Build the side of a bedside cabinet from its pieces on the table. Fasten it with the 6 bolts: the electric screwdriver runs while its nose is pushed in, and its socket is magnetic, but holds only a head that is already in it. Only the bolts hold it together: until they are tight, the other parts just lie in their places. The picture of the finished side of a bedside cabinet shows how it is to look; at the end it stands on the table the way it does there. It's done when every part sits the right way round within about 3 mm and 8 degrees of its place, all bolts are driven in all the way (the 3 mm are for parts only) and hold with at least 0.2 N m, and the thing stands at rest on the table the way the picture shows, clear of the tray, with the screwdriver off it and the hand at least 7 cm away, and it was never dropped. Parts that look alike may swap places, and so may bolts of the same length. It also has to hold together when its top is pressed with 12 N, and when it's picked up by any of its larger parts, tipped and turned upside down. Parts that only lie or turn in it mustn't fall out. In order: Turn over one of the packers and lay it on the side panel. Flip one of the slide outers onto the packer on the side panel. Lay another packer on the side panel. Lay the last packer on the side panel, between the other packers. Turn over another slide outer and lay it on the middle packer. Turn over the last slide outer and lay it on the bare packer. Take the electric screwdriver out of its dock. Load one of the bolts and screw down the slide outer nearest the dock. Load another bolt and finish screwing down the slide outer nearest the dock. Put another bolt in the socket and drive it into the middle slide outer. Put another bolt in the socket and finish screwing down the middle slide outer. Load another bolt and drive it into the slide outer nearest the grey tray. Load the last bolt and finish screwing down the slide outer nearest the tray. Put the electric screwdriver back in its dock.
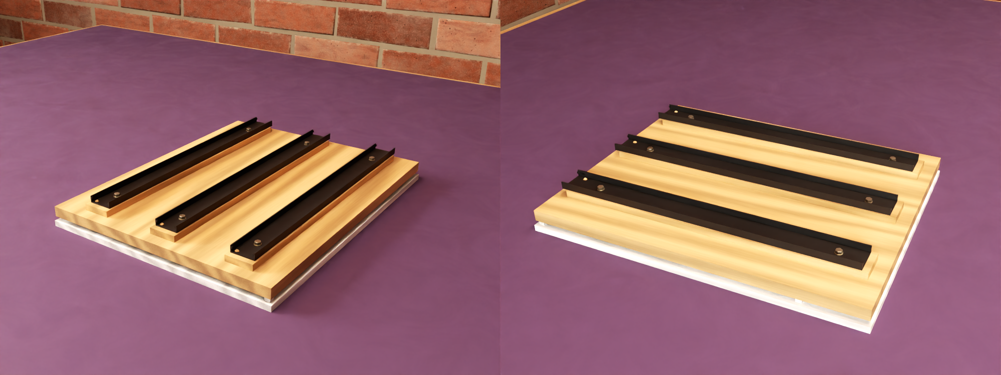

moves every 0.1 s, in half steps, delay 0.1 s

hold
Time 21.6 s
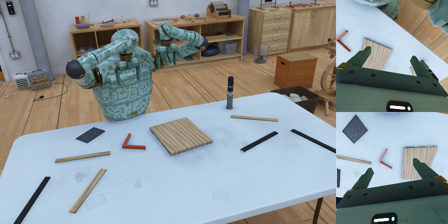C527 R441644619501600500580499560110e386606574 L492641672499600499580501560110e547616708

R498500501
hold
L498498501
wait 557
R498500494500504500460
R493506483500510500460
R484512463500518500460
R475522440500530500479
R468530423500540500500
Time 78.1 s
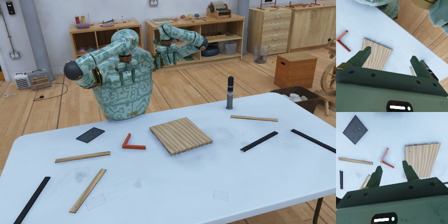C527 R440645614501600500584499554055e382608573 L492641672499600499580501560110e547616708

R462534414500546500500
R458538412498548501500
R453542416497550500500
R449544421497552500500
R446546426498552501500
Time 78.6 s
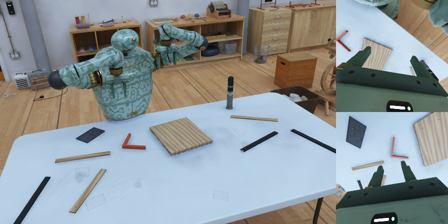C527 R429655591501600500599499514049e361618570 L492641672499600499580501560110e547616708

R445548431498552501500
R440550435498554501500
R435554438498554501500
R431556443497554500500
R430556449497554500500
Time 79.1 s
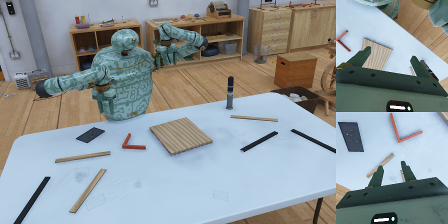C527 R413669572500600500594500465049e342630574 L492640672499600499580501560110e547616708

R427558456498554501500
R425558462498554501500
R423560471498554501500
R422562476500552500500
R419562479500550500500
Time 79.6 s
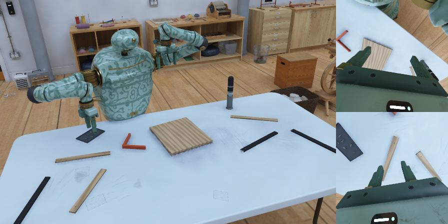C527 R393685560499600499565500424049e325640584 L492640672499600499580501560110e547616708

R418560484498548501500
R423560491498546501500
R436550496498538501500
R454534501498528501500
R474520501500516500500
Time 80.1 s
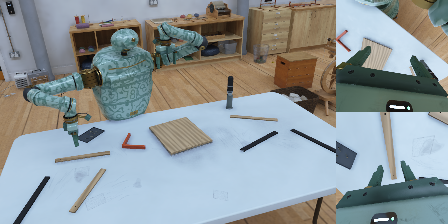C527 R372701557499600500526500404049e312645598 L492640672499600499580501560110e547616708

R488508501500506500500
hold
hold
hold
hold
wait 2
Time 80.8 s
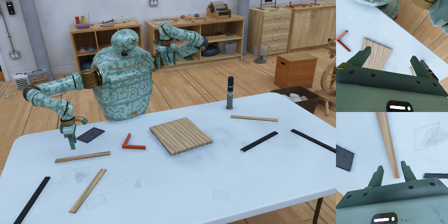C527 R368704557499600499519500402049e311646601 L492640672499600499580501560110e547616708

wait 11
R498504501
R498514501
R499528498e500508500
R500544500
R501556502
R501558502
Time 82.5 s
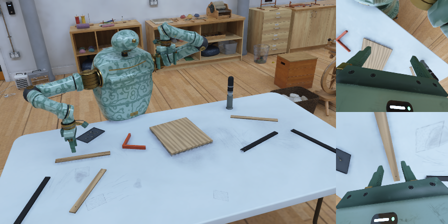C527 R368710557499600500519500402049e311647601 L492641672499600499580501560110e547616708

R498552501
R498542501
R501530502
R501516502
R498506501
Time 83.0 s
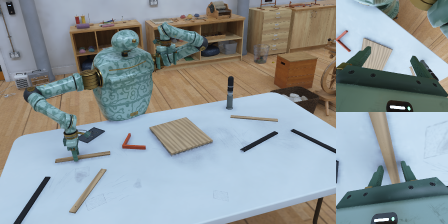C527 R368723557499600500519500402049e312647598 L492640672499600499580501560110e547616708

R498502501
hold
hold
R500498500499500498460
R500498500499500498460
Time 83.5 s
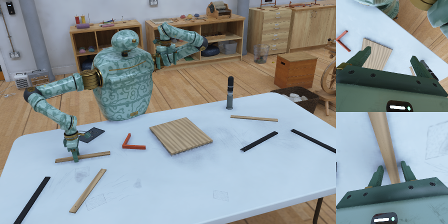C527 R368724557499600500519500402049e312647598 L492640672499600499580501560110e547616708

R500498500500500500460
hold
hold
hold
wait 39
R500496500 L499500496500496503460
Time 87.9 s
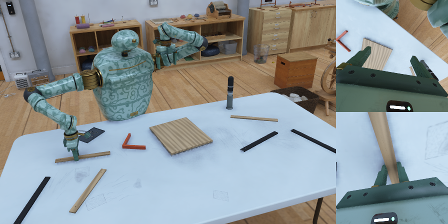C527 R368724557499600499519499402027e312647598 L492640672499600499580501560110e547616708

R498486501 L498500480499488508460
R500470500 L493498456499474516460
R503452500502504499500 L488498428501456526477
R510442503504514495500 L483498407502444535500
R525438507508528487500 L483500395504440541500
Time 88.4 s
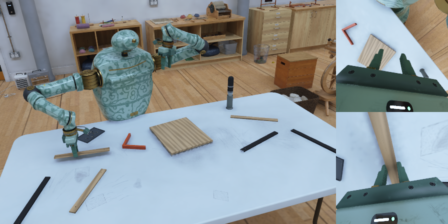C527 R368716557500600500517500401027e311647600 L490640660484599498562512578046e548620702

R540438511511544480500e496508508 L480504392508438543500
R551440518515556472500 L480508392514438544500e494558443
R557444521518564470500e495512511 L482512391518440543500
R558444523523566470500 L481512393521442544500e486560452
R558452520528564470500e497518507 L483520392525444546500
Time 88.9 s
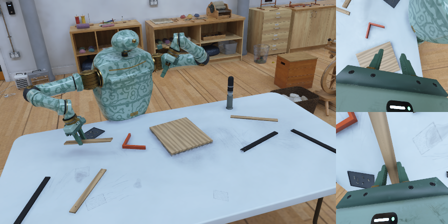C527 R380701562523597507470513405027e310647602 L485643631450586491504512599046e547634686

R560450516533562470500 L483516392528448547500e474558452
R560454519535562470500e500520503 L485524391533450547500
R561450518538560471500 L484520397535454546500e464552452
R560456519544556472500e503518500 L485530398539458546500
R560452516548554474500 L485522405538464544500e455542456
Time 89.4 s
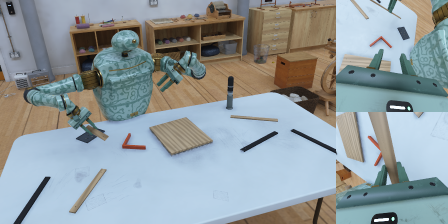C527 R396688567553584514434551445027e310649603 L481648602423562485462474589046e540651671

R559460518550552474500e502516499 L488530416536470541500
R557460519553548475500 L492516440523478530500e466522475
R554466518556546475500e502514499 L498516462515486519500
R554464518559542476500 L499500484e489500495
R556472517562540476500e504512495 L499504496
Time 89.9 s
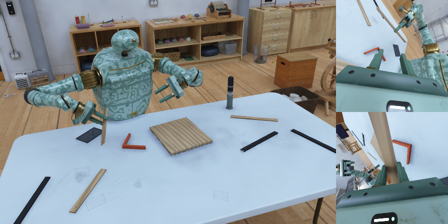C527 R412678573577561520437577509027e310650602 L479654586411543481458442569046e531659661

R556470517564536477500 Le498492504
R556478517567530477500e508506487
R555478515568526479500 Le497494502
R553484517571522479500
R554482518571518479500 L498494501500500500500
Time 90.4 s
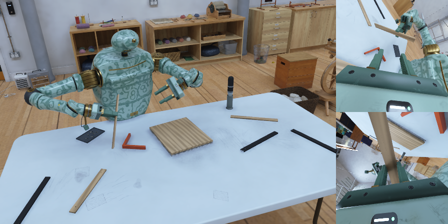C527 R428670577592530524462561569027e313650598 L479654585411542481457442570046e531660661

R551488518571516479500
R552492515572510481500
R551494518574504480500
R551496518574502480500e551496447
R550500516573498483500 L501500502
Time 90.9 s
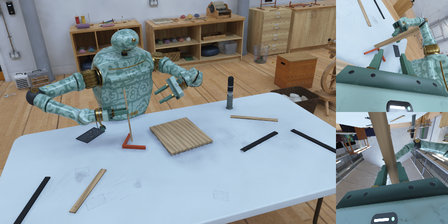C527 R442666582597495525476508597027e321645587 L479654585411542481457442569046e530659661

R550502516572492481500
R549504517569488481500e576524449
R544508518567484480500
R538508515559486483500
R529506509541490489500
